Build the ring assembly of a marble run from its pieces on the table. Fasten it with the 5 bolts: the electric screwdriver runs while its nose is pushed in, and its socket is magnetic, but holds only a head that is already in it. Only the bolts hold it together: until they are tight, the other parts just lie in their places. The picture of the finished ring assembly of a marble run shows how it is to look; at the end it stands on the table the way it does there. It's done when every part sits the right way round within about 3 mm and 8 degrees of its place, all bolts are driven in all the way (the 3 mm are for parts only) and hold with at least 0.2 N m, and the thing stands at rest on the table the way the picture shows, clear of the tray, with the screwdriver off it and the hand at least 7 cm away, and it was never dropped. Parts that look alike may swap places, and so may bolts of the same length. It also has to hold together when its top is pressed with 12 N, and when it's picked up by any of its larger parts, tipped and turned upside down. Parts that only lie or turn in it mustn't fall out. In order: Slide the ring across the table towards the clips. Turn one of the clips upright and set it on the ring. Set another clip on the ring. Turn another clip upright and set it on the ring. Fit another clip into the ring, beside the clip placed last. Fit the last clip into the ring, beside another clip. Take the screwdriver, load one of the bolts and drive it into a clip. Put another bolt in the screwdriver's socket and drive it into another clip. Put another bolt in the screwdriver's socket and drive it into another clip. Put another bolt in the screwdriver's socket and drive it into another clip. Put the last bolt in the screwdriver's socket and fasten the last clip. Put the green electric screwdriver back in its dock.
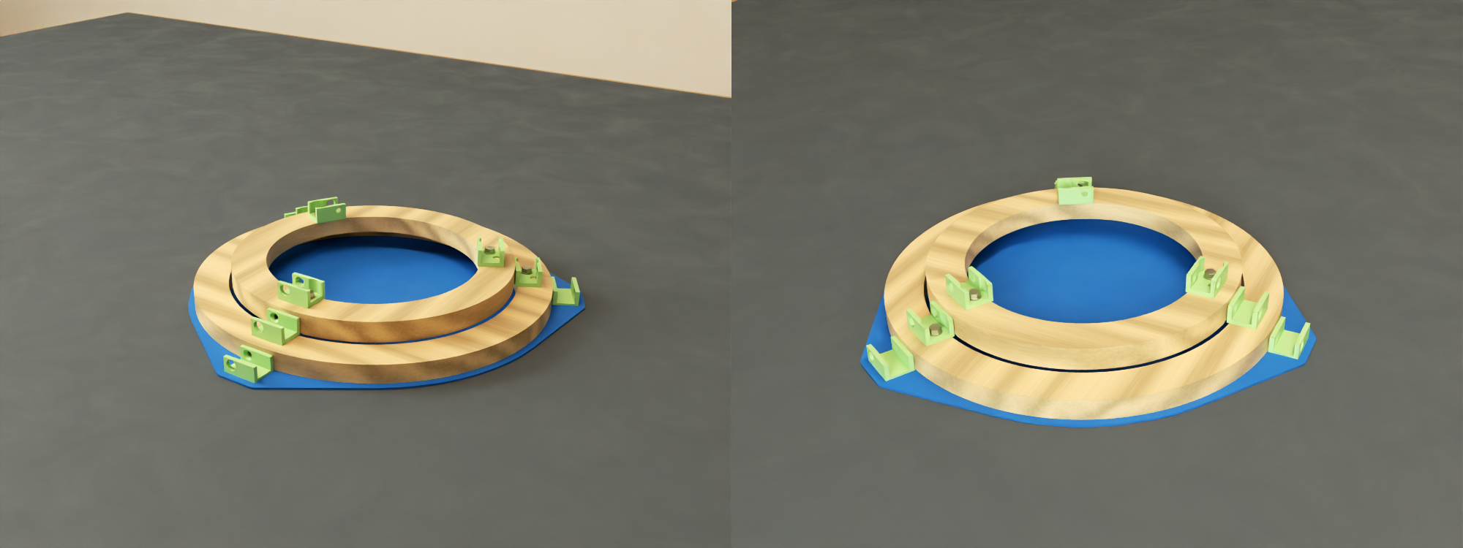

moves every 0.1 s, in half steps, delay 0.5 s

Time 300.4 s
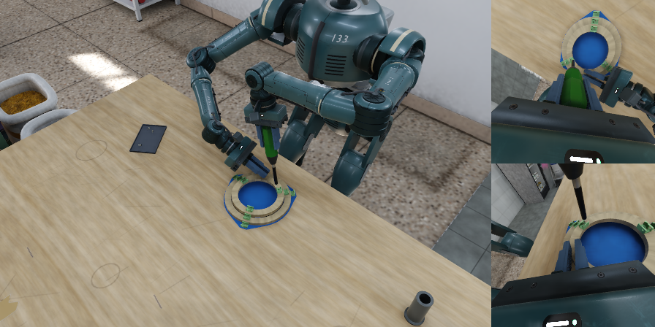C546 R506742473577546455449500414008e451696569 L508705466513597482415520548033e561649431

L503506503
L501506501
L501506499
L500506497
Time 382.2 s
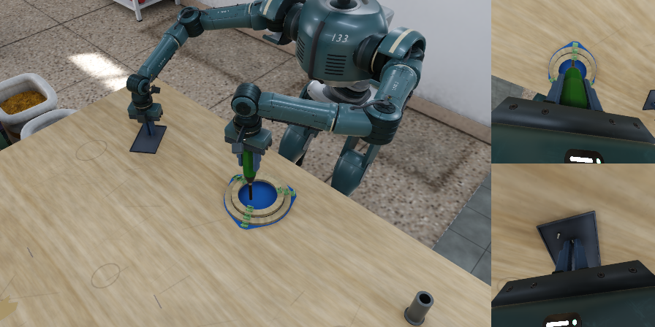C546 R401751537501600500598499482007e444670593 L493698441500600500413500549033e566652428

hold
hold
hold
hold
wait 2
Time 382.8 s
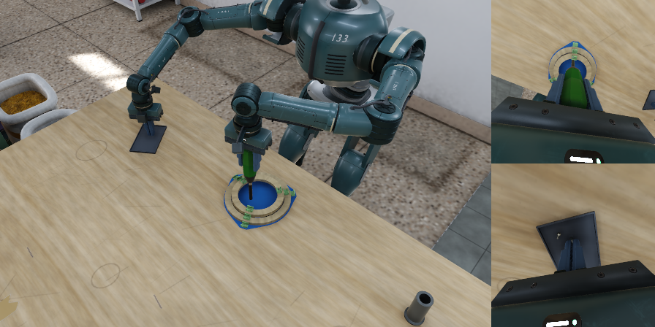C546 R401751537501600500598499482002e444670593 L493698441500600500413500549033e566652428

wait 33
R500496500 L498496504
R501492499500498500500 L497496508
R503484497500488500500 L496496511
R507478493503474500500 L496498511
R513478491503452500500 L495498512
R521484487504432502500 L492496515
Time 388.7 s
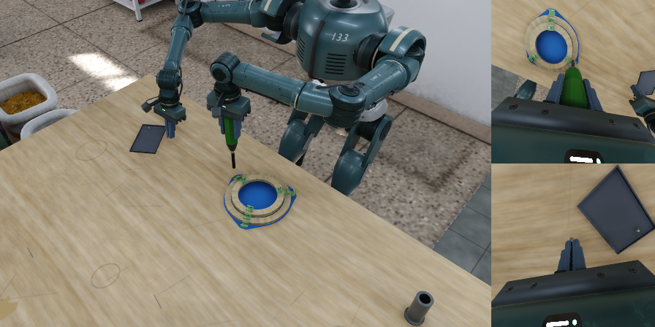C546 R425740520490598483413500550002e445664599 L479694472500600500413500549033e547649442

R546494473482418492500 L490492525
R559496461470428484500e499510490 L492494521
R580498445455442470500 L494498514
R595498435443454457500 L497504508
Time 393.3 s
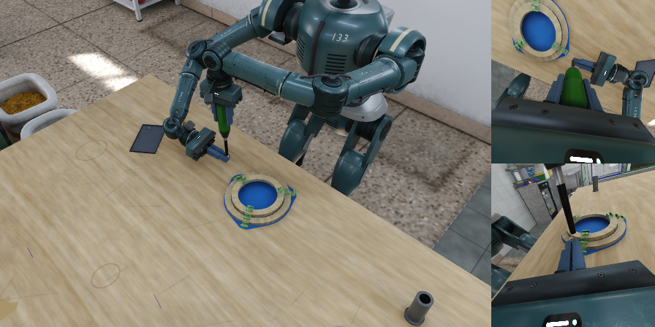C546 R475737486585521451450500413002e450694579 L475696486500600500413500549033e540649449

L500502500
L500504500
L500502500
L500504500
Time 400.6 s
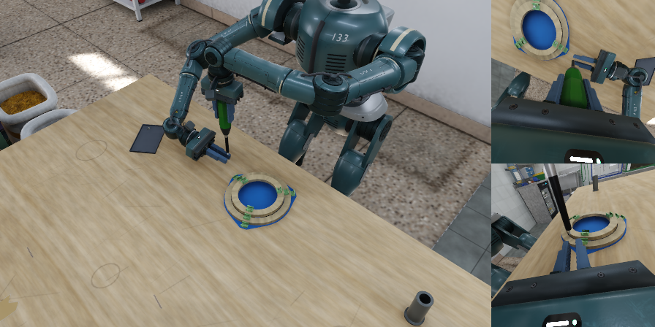C546 R475737486584521451450500414011e450694578 L475694486500600500413500550033e540648450

hold
hold
hold
hold
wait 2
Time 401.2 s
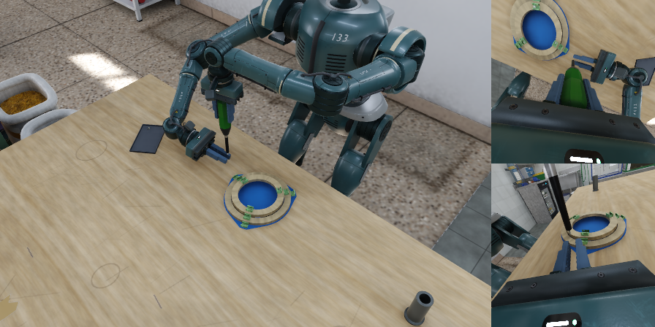C546 R475737486584521451450500414011e450694578 L475694486500600500413500550033e540648450

hold
hold
hold
hold
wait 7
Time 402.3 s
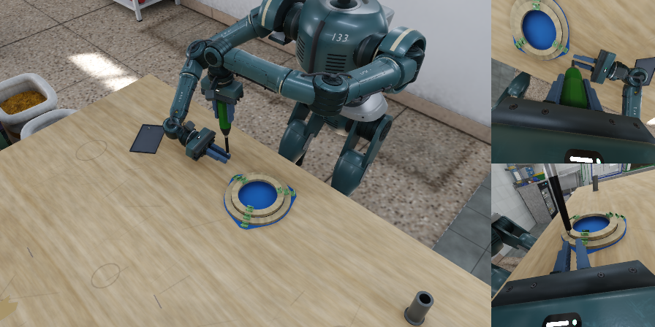C546 R475737486584522451450500414011e450694578 L475694486500600500413500550033e540648450

hold
hold
hold
hold
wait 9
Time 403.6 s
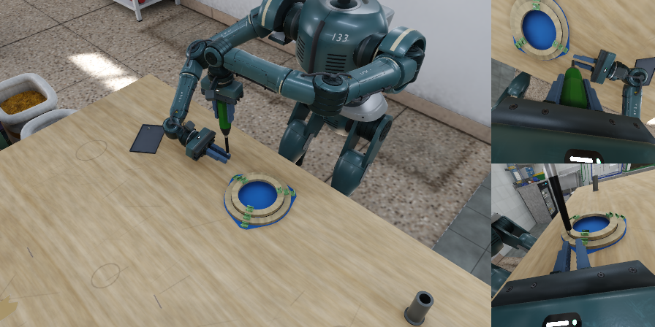C546 R475737486584522451450500414011e450694578 L475694486500600500413500550033e540648450

hold
hold
hold
hold
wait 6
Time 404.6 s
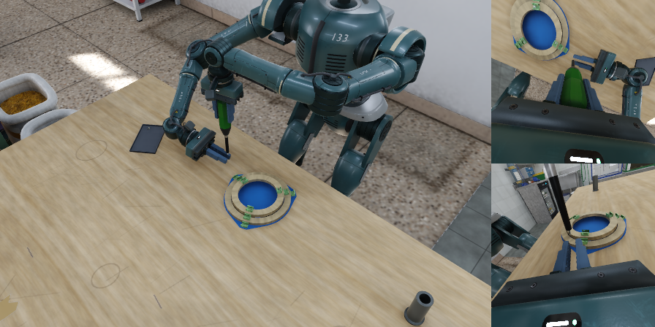C546 R475737486584522451450500414011e450694578 L475694486500600500413500550033e540648450

hold
hold
hold
hold
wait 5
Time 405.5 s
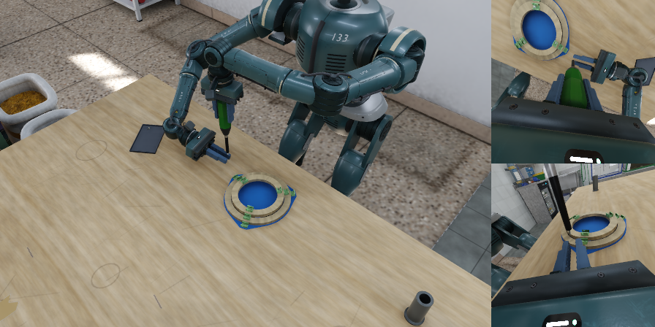C546 R475737486584522451450500414011e450694578 L475694486500600500413500550033e540648450

hold
hold
hold
hold
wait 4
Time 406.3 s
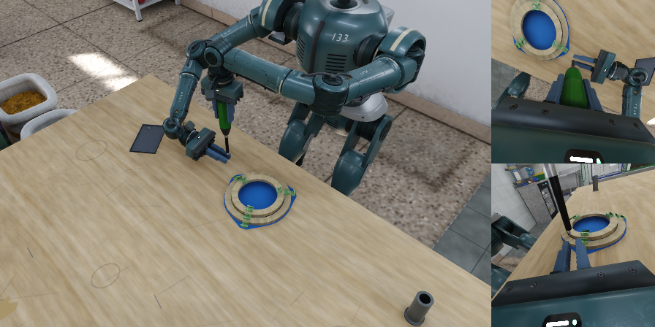C546 R475737486584522451450500414011e450694578 L475694486500600500413500550033e540648450

hold
hold
hold
hold
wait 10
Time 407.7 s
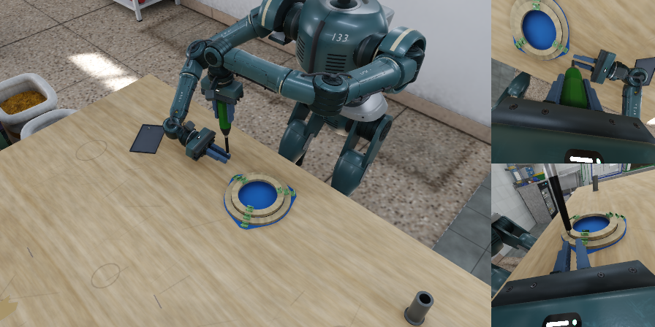C546 R475737486584521451450500414011e450694578 L475694486500600500413500550033e540648450

hold
hold
hold
hold
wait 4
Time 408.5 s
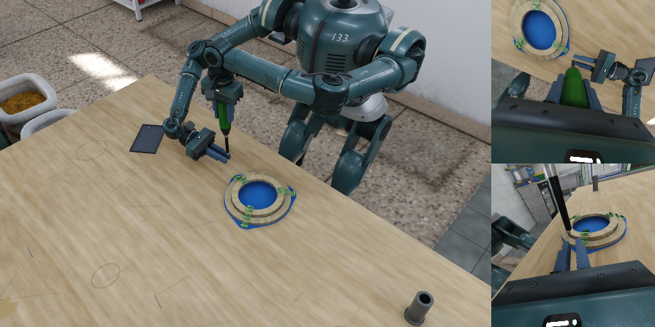C546 R475737486584521451450500414011e450694578 L475694486500600500413500550033e540648450

L500498497
L501498492501500499500
L503498482506500498500
L505500466510500496500
R497500497 L507506451512500495500
R491498492 L508514437515500492500
R474494483501500501503 L508524431516500491500
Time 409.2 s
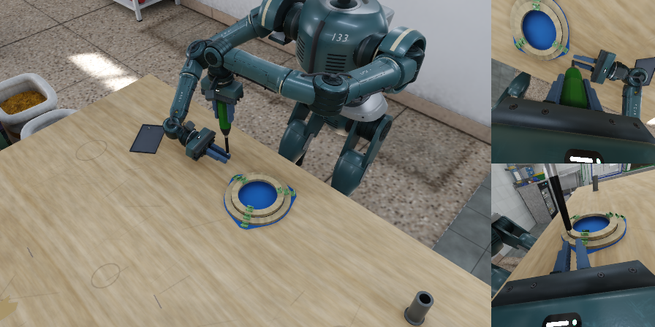C546 R475737486584521451450500414011e450694578 L475694486500600500413500550033e540648449

R454490469502500506500 L508536431517500493500
R436488455504500507496 L508538442513500494500
R424486444504500507500 L505536458509498495500
R430488436505500509500 L503526476506500498500
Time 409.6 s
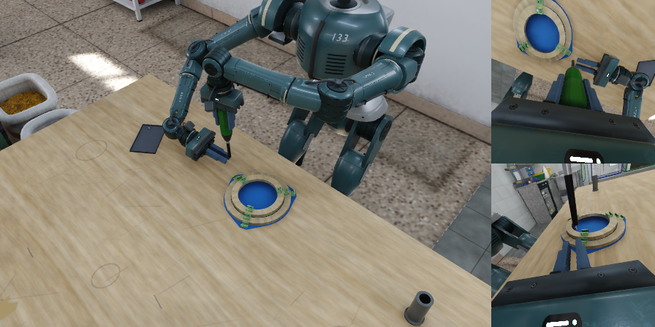C546 R474737486584522451450500414011e450694578 L476695476504600509413499550033e543651445

R450490429508500512500 L501516489
R483496427509500516500 L500506497
R516502427509500516500
R548512439508500515500
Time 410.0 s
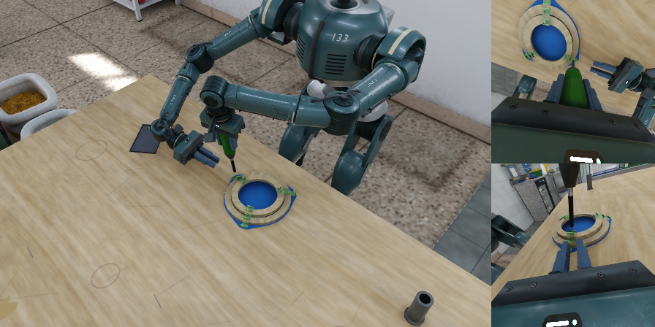C546 R461734477584526452450500413008e451692564 L478703464509598519413498549033e546657441

R575516455506500513500
R590518471506500510500
R589518483504500507500e489502526
R574520487502500506500
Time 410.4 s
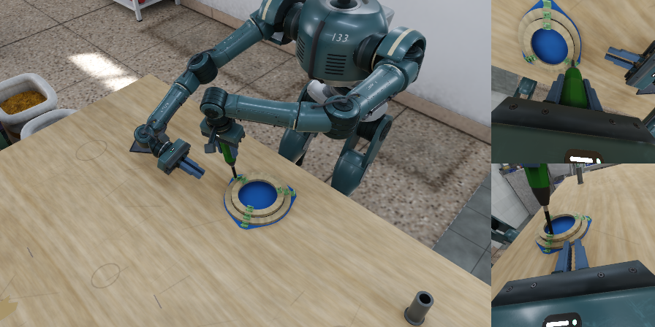C546 R457733463581536454450500413008e456688544 L478706463509598520413498550033e547658441

R550522493
R530520498501500501500
R513516499 L500498500501500499500
R503508500
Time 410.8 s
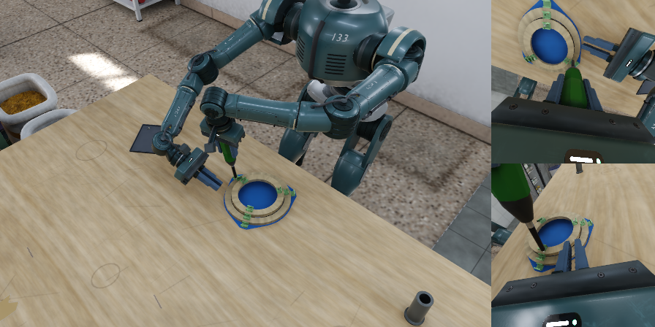C546 R474737455578544456451500413008e455689546 L478706463509598520413498550033e547658441

R500504500
hold
hold
hold
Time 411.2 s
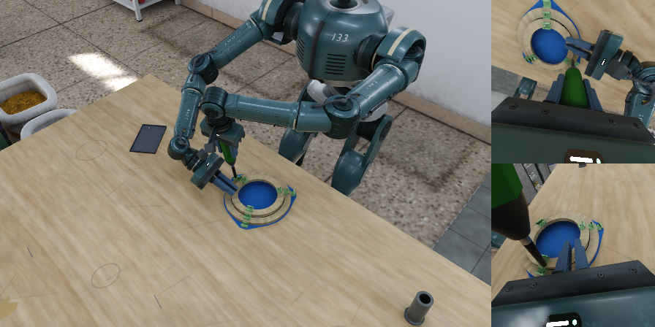C546 R481741454577546456451500413008e456690547 L478706463509598520413498549033e547658441

hold
hold
hold
hold
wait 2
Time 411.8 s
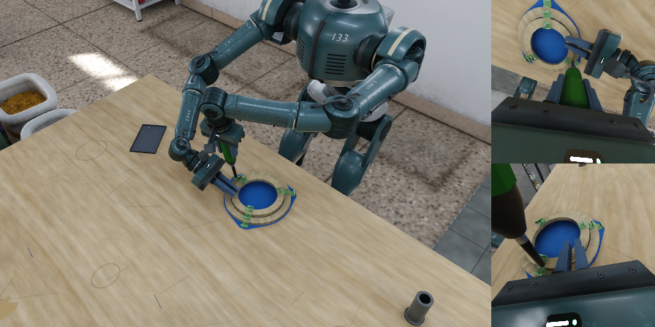C546 R481741454577546456451500413008e456690547 L478706463510597520413498550033e546658441

hold
hold
hold
hold
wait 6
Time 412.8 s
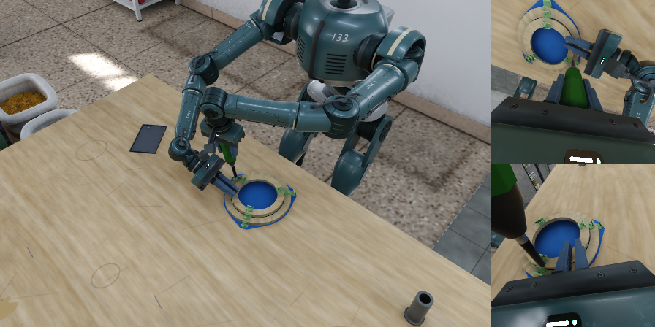C546 R481741454577546456451500413008e456690547 L478706463510597520413498550033e546658441

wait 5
L501500501
L502504506
L504506507
L504506507
L505506506
L504506507
L504506507
L505508509
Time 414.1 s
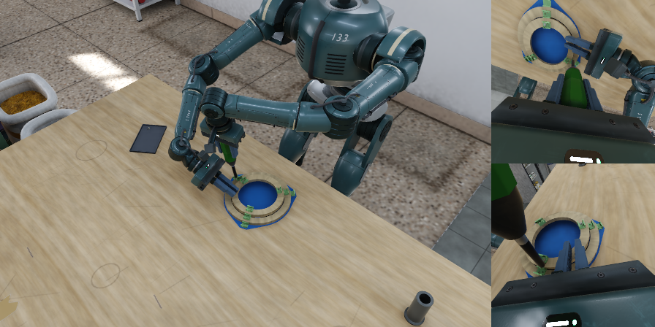C546 R481741454577546456451500413008e456690547 L478707463509597520413498550033e547659441

L504508507
L504506507
L502504506
L503506503
